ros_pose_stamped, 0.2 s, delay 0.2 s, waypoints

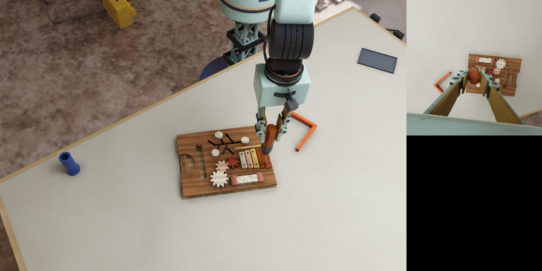R 703 -467 226, 5 -2 -100, -46 -89 0, 33. Base. Camera 1098 -937 1103, -47 29 -83, 54 84 -1
pose: {position: {x: 0.7034, y: -0.4672, z: 0.2259}, orientation: {x: 0.972, y: -0.235, z: 0.028, w: 0.006}}
gripper: {position: 0.0331}
base: {forward: 0.0000, left: 0.0000, turn_left: 0.000}

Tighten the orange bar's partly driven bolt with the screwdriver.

pose: {position: {x: 0.7035, y: -0.4671, z: 0.2229}, orientation: {x: 0.972, y: -0.234, z: 0.028, w: 0.006}}
gripper: {position: 0.0000}
base: {forward: -0.0002, left: 0.0001, turn_left: 0.000}
